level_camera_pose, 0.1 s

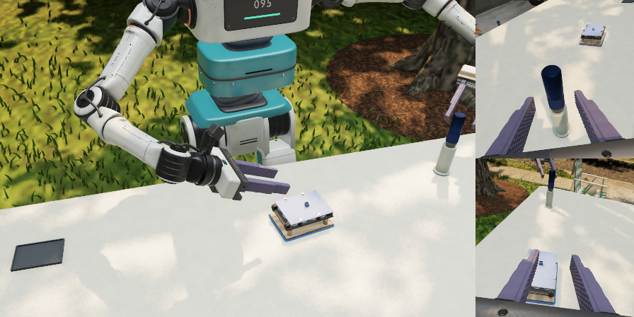R 88 644 778, 83 44 34, 38 -1 -92, 50. L 634 666 1076, -54 52 -66, -77 1 64, 64. Base. Camera 831, 0 60 80, 100 0 0
R522661444583544534538499408050 L659667519446552434423501564064 B500500500

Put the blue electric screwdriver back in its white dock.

done
